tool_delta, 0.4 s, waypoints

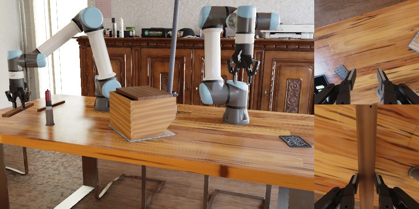R -761 392 1721, -1 100 0, 100 1 -8, 36. L 361 189 1345, 0 100 0, -82 0 57, 49. Camera 491, 0 22 98, 100 0 0

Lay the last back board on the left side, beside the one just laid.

R465580380498501489493 L500500500
